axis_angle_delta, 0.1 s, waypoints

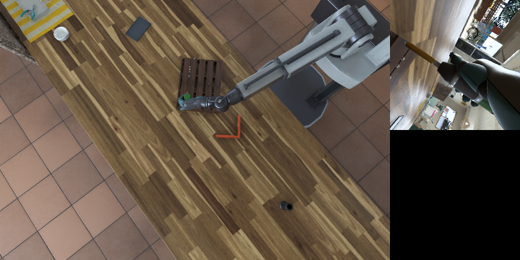R 799 -294 168, 1 -97 -25, 99 5 -12, 0, tips 65 97 78, 21 45 88, 5 36 83, -11 35 78, -28 42 74. Base. Camera 1005 122 1434, -11 -17 -98, -79 61 -2

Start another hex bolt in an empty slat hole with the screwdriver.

position: 0.0 0.0 0.0; rotation: 0.76 0.20 -0.61 0.4; thumb: 0.0 -0.1 0.1; index: 0.0 -0.2 -0.5; middle: 0.0 -0.1 -0.7; ring: 0.1 0.0 -0.5; little: 0.0 0.0 -0.1
base: 0.0 0.0 0.0
